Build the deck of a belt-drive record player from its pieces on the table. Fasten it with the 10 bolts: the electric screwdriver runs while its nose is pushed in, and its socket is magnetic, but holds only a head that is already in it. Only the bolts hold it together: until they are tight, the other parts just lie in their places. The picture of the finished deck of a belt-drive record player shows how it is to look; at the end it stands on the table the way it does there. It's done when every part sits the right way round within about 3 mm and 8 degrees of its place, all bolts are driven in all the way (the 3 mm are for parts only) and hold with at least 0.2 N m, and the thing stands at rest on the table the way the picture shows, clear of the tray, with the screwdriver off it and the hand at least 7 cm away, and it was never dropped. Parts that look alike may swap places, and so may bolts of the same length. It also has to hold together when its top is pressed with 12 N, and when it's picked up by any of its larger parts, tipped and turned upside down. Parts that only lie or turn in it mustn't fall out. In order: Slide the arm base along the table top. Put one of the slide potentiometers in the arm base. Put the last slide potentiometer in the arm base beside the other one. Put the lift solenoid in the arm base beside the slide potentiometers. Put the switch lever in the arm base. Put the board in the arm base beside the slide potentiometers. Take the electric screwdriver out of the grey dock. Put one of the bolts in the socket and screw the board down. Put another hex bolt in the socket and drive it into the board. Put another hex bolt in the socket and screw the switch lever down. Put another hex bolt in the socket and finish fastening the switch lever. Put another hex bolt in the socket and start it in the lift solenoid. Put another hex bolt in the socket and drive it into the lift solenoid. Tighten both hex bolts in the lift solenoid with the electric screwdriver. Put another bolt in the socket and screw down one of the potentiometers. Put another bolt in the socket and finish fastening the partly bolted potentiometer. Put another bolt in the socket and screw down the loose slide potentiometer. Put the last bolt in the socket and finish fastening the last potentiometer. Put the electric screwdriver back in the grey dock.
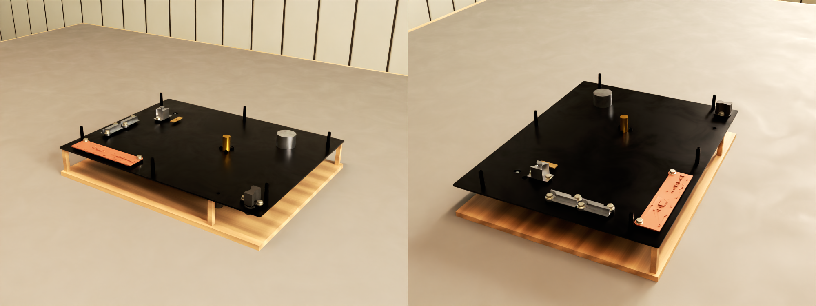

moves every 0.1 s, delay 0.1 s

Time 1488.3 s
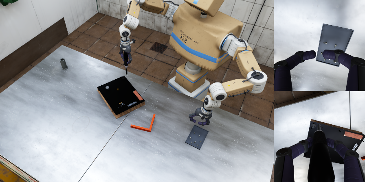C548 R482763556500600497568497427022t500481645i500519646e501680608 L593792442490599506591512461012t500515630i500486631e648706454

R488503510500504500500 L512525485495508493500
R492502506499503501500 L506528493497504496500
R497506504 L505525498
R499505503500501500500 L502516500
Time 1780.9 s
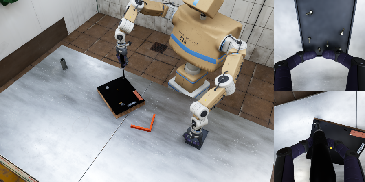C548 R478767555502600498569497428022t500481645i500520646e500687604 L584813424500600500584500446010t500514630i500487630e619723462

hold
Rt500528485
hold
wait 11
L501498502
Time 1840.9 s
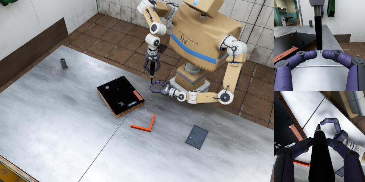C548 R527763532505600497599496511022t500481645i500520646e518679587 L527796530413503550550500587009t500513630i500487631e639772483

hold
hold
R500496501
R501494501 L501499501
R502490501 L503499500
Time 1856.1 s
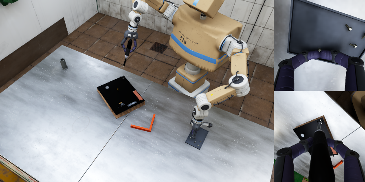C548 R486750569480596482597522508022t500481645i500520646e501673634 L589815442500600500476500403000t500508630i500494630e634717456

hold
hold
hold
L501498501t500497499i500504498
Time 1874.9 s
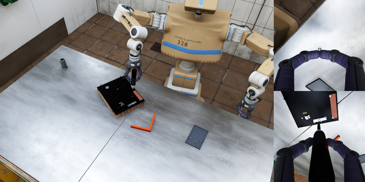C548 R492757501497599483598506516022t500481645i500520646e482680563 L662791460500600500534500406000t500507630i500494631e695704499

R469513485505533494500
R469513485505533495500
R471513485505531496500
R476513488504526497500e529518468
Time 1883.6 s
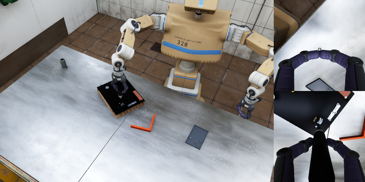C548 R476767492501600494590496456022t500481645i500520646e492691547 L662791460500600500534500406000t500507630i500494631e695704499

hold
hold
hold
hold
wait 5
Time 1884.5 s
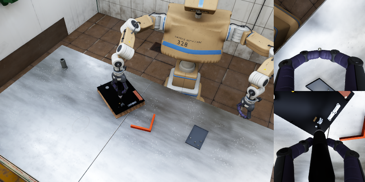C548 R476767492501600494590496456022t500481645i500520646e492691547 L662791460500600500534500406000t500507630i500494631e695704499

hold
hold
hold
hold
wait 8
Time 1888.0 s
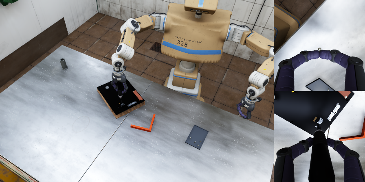C548 R476767492501600494590496456022t500481645i500520646e492691547 L662791460500600500534500406000t500507630i500494631e695704499

hold
hold
hold
hold
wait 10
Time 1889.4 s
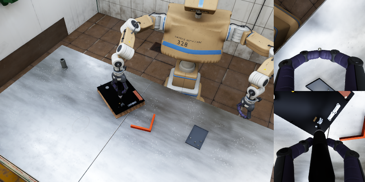C548 R476767492501600494590496456022t500481645i500520646e492691547 L662791460500600500534500406000t500507630i500494631e695704499

hold
hold
hold
hold
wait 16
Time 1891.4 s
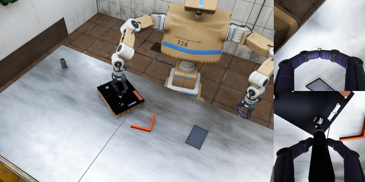C548 R476767492501600494590496456022t500481645i500520646e492691547 L662791460500600500534500406000t500507630i500494631e695704499

hold
hold
hold
hold
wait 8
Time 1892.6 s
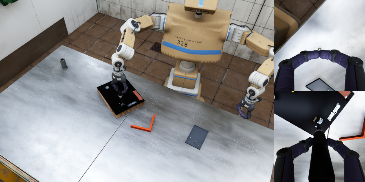C548 R476767492501600494590496456022t500481645i500520646e492691547 L662791460500600500534500406000t500507630i500494631e695704499

hold
hold
hold
hold
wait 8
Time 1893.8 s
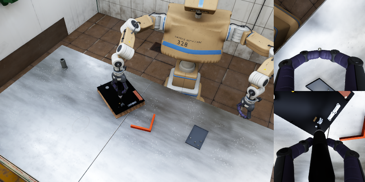C548 R476767492501600494590496456022t500481645i500520646e492691547 L662791460500600500534500406000t500507630i500494631e695704499

hold
hold
hold
hold
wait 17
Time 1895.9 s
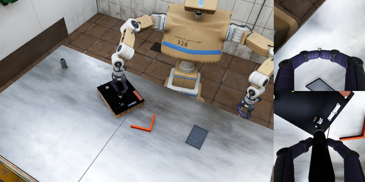C548 R476767492501600494590496456022t500481645i500520646e492691547 L662791460500600500534500406000t500507630i500494631e695704499

hold
hold
hold
hold
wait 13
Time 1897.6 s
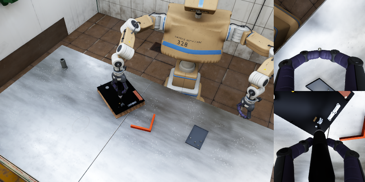C548 R476767492501600494590496456022t500481645i500520646e492691547 L662791460500600500534500406000t500507630i500494631e695704499

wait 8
R500501503
R500505504
hold
R501501503
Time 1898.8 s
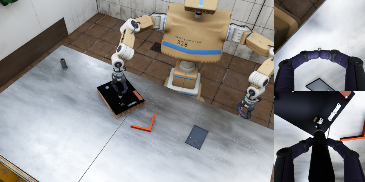C548 R475769492501600494590497456022t500481645i500520646e491692547 L662791460500600500534500406000t500507630i500494631e695704499

hold
hold
hold
hold
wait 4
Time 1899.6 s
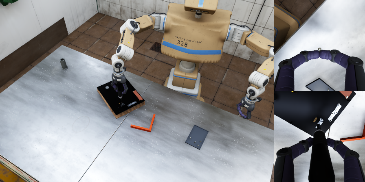C548 R476769492501600494590496456022t500481645i500520646e491692547 L662791460500600500534500406000t500507630i500494631e695704499

hold
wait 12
R501499503
R501501503
R501502503
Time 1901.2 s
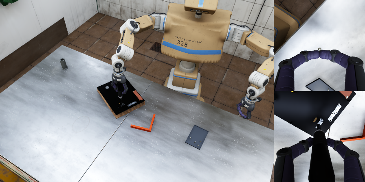C548 R476770492501600494590496456022t500481645i500520646e491692547 L662791460500600500534500406000t500507630i500494631e695704499

R502502503
hold
R502500503
R502500503
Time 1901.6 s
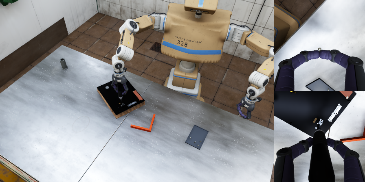C548 R476771492501600494590496456022t500481645i500520646e490692547 L662791460500600500534500406000t500507630i500494631e695704499

R501500503
R500500502
R500501502
R501501502
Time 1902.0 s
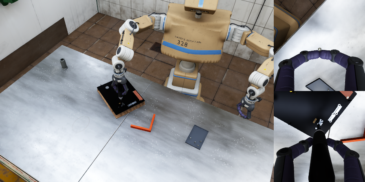C548 R476772492501600494590496456022t500481645i500520646e490693547 L662791460500600500534500406000t500507630i500494631e695704499

R500501503
R501498502
hold
R501498502
hold
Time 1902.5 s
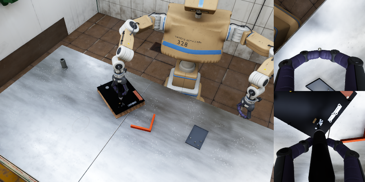C548 R476772492501600494590496456022t500481645i500520646e490693547 L662791460500600500534500406000t500507630i500494631e695704499

hold
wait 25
R500499502
hold
R499499502
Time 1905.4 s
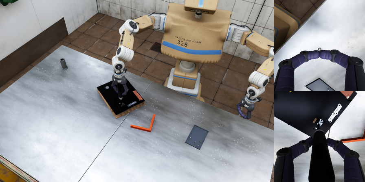C548 R476772492501600494590496456022t500481645i500520646e490693547 L662791460500600500534500406000t500507630i500494631e695704499

hold
R501499502
hold
hold
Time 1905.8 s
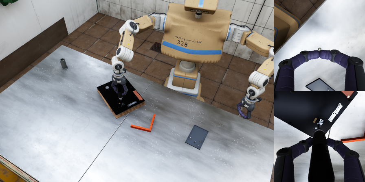C548 R476772492501600494590496456022t500481645i500520646e491694547 L662791460500600500534500406000t500507630i500494631e695704499

hold
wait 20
R500499503
R500500504
hold
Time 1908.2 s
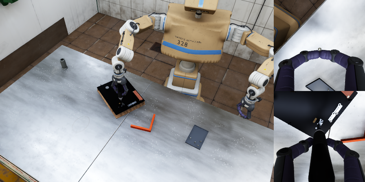C548 R476772492501600494590496456022t500481645i500520646e490694547 L662791460500600500534500406000t500507630i500494631e695704499

hold
hold
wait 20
R500501503
R500502503
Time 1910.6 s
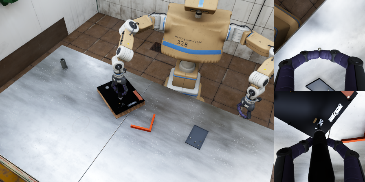C548 R476772492501600494590496456022t500481645i500520646e490693547 L662791460500600500534500406000t500507630i500494631e695704499

R501503503
R501505503i500459477
R501505503
R500505503
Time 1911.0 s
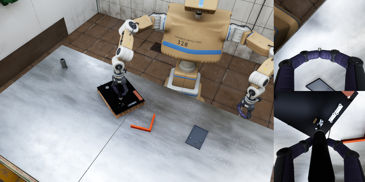C548 R476773492501600494590496456022t500481645i500520646e489694548 L662791460500600500534500406000t500507630i500494631e695704499

hold
hold
hold
hold
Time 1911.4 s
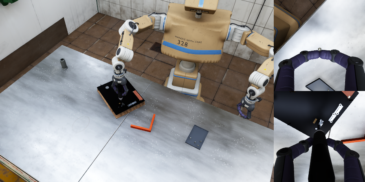C548 R476774492501600494590496456022t500482645i500520646e489694548 L662791460500600500534500406000t500507630i500494631e695704499

R500502503
R500501503
R500499503
R500497503
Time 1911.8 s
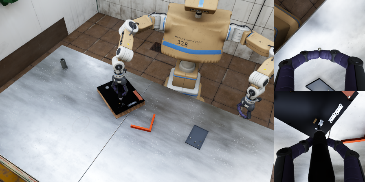C548 R476773492501600494590496456022t500482645i500520646e489694548 L662791460500600500534500406000t500507630i500494631e695704499

R500496503
R500494502
R500493502
R501493502
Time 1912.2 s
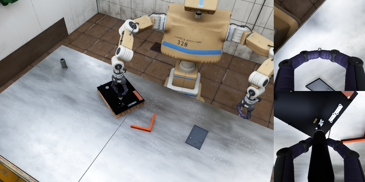C548 R475772492501600494590496456022t500481645i500520646e490693547 L662791460500600500534500406000t500507630i500494631e695704499

R502496503500500501500
hold
hold
hold
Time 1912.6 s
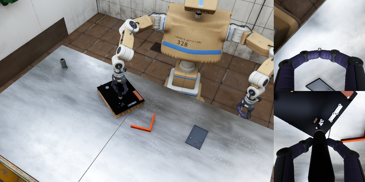C548 R476771492500600494590497456022t500481645i500520646e490693547 L662791460500600500534500406000t500507630i500494631e695704499

hold
hold
hold
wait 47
R500497502
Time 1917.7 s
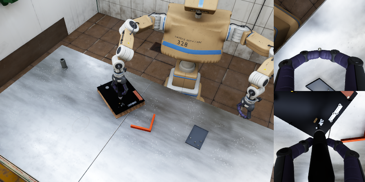C548 R476771492500600494590497456022t500481645i500520646e490693547 L662791460500600500534500406000t500507630i500494631e695704499

R500493502
R501489502
R501488503
R501489503
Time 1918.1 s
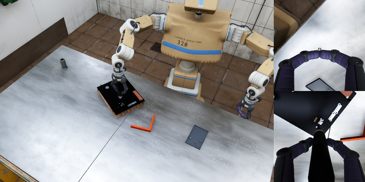C548 R475768492501600494590497456022t500481645i500520646e492691547 L662791460500600500534500406000t500507630i500494631e695704499

hold
hold
hold
hold
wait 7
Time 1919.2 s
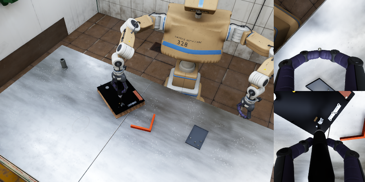C548 R475767492500600494590497456022t500481645i500520646e492691547 L662791460500600500534500406000t500507630i500494631e695704499

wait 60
L500498502500499500500
R503495503500499500500 L497498502500492500500e494496498
R505493503 L492497503500483500500
R506492503500498500500 L487496505500472500500e489494496
R507493503500498500500 L484496507500464500500
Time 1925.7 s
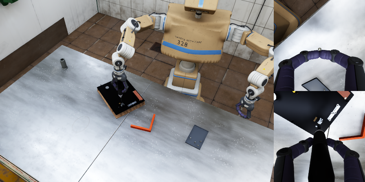C548 R476765492500600495590497457022t500481645i500520646e493689547 L660791460500600500550501413000t500507630i500494631e693702498

R510493502500497500500 L481495508500458500500e488497496
R513495502500495500500 L481497509500457500500e486496496
R516495502500494500500 L481496509500456500500
R517495503500494499500 L481495509500456500500e486497496
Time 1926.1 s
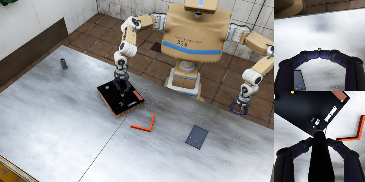C548 R481763492501600495593497463022t500481645i500520646e493687548 L652790463500600500591500458000t500507630i500494631e689701497

R518497504500494499500e503494501 L482496508500456500500
R518498505500493500500 L481496507500456500500e484497496
R518498505500493500500 L481497508501457501500e484497496
R518498504500493500500 L481498508502460501500
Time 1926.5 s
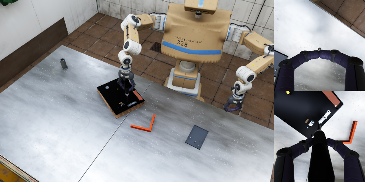C548 R488763493501600495596497472022t500481645i500520646e493685549 L644789467500600500598500520000t500507630i500494631e684699496

R519496503500494500500 L481498508502464502500e488501497
R519497503500494499500 L482499509502467503500
R519496503500493499500 L481498509503470504500e493502498
R518496503500493500500 L481497508504475505500
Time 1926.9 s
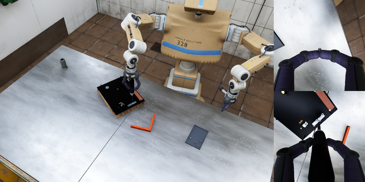C548 R496762493502600495598497481022t500481645i500520646e494684550 L636788470497600503575500566000t500507630i500494631e681700495

R518496503501493500500 L481498507505479506500
R518496503501494500500 L481500507506482507500
R518496503500494500500 L482501507506485508500
R518497503500493499500 L482501508505488509500
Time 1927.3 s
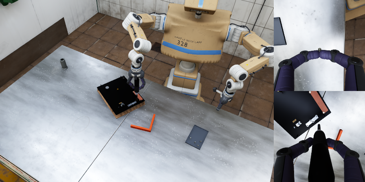C548 R503761493502600496600497491022t500481645i500520646e496682549 L627788473487599509551499586000t500507630i500494631e681703494

R518497503500493499500 L482501508504492510500
R518497503500494500500 L481501508505493511500
R518497503500494500500 L482500508505493511500
R517496502500493500500 L483499508504493511500
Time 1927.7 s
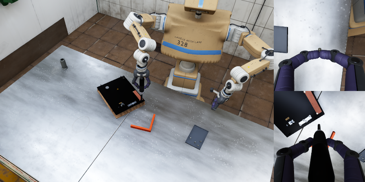C548 R510761494503600497600497500022t500481645i500520646e498681548 L619789476472595513540499592000t500507630i500494631e684708494

R518495503500493500500e510495497 L482500508504493512500
R518495503500494500500 L482501508503493512500
R517496504500494500500 L483501507503493512500
R517497504500493499500 L483501507503493512500
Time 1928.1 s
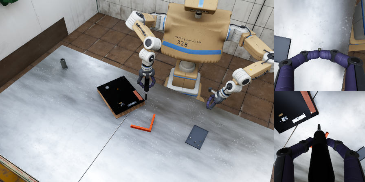C548 R518760494503600497599497510022t500481645i500520646e501679547 L611790480455588515530500595000t500507630i500494631e689714495

R517497503500493499500 L482502507503493512500
R518497503500493500500 L481502509502493512500
R518497503500494500500 L482501509502493512500
R518496503500494500500 L482500508502493512500
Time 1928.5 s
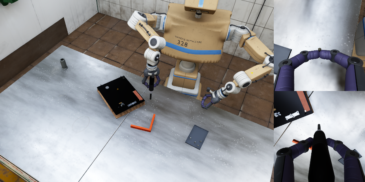C548 R525759495503600497598497520022t500481645i500520646e504679546 L603791483440579513520499598000t500507630i500494631e693722497

R517496503500493499500 L482501507501493512500
R516497503500493499500 L482502508501493512500
R516496502500494500500 L481502509501493512500
R516496502500494500500 L481501509500493512500
